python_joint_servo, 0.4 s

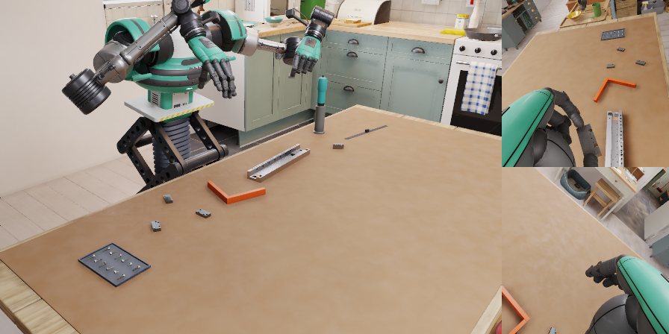R joints 70 58 -30 128 -114 106 -130, 446 -222 337, 0 0 -100, 100 0 0, 96, tips 15 -12 123, 21 106 124, 4 106 125, -13 107 122, -28 104 102. L joints 65 58 -34 111 108 -88 -4, 421 157 302, -28 -17 -94, -51 86 0, 22, tips 17 -21 107, 17 -71 108, 6 -45 63, -10 -43 56, -22 -42 51. Torso joints 230. Base. Camera 1327 -1091 658, -60 69 -41, 75 66 1
right.servo_j([1.226, 1.021, -0.527, 2.240, -1.981, 1.852, -2.270])
right.gripper.move(0.096)
right.move_thumb(0.015, -0.012, 0.123)
right.move_index(0.021, 0.106, 0.124)
right.move_middle(0.004, 0.106, 0.125)
right.move_ring(-0.013, 0.107, 0.122)
right.move_little(-0.028, 0.104, 0.102)
left.servo_j([1.143, 1.006, -0.597, 1.939, 1.879, -1.530, -0.064])
left.gripper.move(0.022)
left.move_thumb(0.017, -0.021, 0.107)
left.move_index(0.017, -0.071, 0.108)
left.move_middle(0.006, -0.045, 0.063)
left.move_ring(-0.010, -0.043, 0.056)
left.move_little(-0.022, -0.042, 0.051)
torso.move(0.230)
base.move(0.000, 0.000, 0.000)

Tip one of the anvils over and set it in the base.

right.servo_j([1.233, 1.014, -0.531, 2.242, -1.984, 1.859, -2.266])
left.servo_j([1.139, 1.013, -0.593, 1.941, 1.883, -1.529, -0.068])
left.gripper.move(0.006)
left.move_thumb(0.017, -0.030, 0.104)
left.move_index(0.019, -0.060, 0.104)
base.move(0.008, -0.065, 0.000)
